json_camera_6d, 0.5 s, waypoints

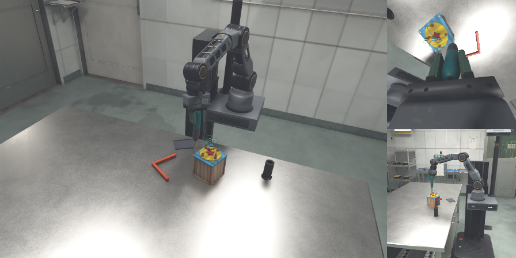R 16 -40 1124, 4 93 37, -89 20 -41, 30. Base. Camera 872, 5 -84 -54
{"arm": {"position": [0.016, -0.040, 1.124], "rotation": [0.457, 0.307, -0.835, -0.888, 0.205, -0.411], "gripper": 0.030}, "base": [0.000, 0.000, 0.000]}

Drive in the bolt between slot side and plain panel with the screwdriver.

{"arm": {"position": [0.015, -0.034, 1.130], "rotation": [0.456, 0.307, -0.835, -0.889, 0.210, -0.408], "gripper": 0.000}, "base": [0.000, 0.000, 0.000]}
